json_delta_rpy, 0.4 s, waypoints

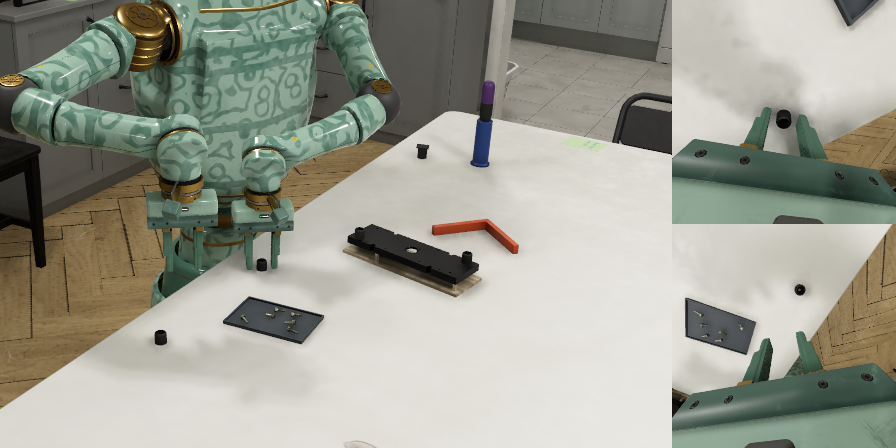R 430 -379 122, -1 1 -100, -50 -86 0, 34. L 346 -149 16, -1 0 -100, -50 -87 0, 36. Base. Camera 1615 -1150 851, -66 62 -42, 67 74 5

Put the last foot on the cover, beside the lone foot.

{"right": {"rotation": {"roll": -0.2, "pitch": -0.1, "yaw": 0.3}, "grip": 0.30}, "left": {"position": {"x": 0.0, "y": 0.3, "z": 0.3}, "rotation": {"roll": -0.1, "pitch": -0.2, "yaw": 0.4}, "grip": 0.00}, "base": {"forward": 0.2, "left": -0.3, "turn_left": 0.0}}
